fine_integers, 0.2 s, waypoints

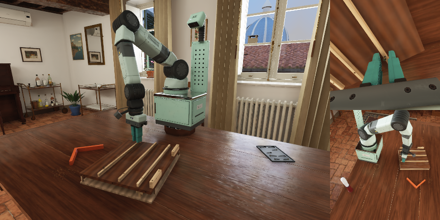R 362 -20 70, 0 0 -100, -11 -99 0, 17. Camera 928 534 406, -80 -55 -24, -57 82 -1
36247,-1980,7013,-31331,1746,8,1743

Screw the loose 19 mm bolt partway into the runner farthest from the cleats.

36238,-1984,7015,-31332,1739,8,43
